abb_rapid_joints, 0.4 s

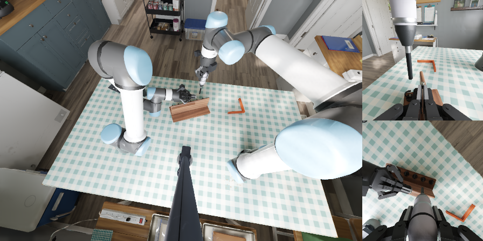R joints 30 4 91 96 91 -12, 444 -44 313, 1 1 -100, 67 -74 1, 35. L joints 11 29 143 228 31 150, 404 6 163, 25 -93 -28, -97 -26 0, 2. Camera -100 9 842, 42 6 -91, 15 -99 0
T_ROB_R: MoveAbsJ [30.3,3.8,91.3,95.6,90.6,-12.1], vmax, fine, tool0;
T_ROB_R: g_MoveTo 35.3;
T_ROB_L: MoveAbsJ [11.0,28.9,143.1,228.3,30.7,149.9], vmax, fine, tool0;
T_ROB_L: g_MoveTo 2.0;

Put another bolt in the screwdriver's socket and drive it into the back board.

T_ROB_R: MoveAbsJ [34.7,5.0,84.4,89.5,90.1,-4.9], vmax, fine, tool0;
T_ROB_R: g_MoveTo 26.3;
T_ROB_L: MoveAbsJ [7.5,29.6,145.2,230.7,26.6,148.9], vmax, fine, tool0;
T_ROB_L: g_MoveTo 0.1;
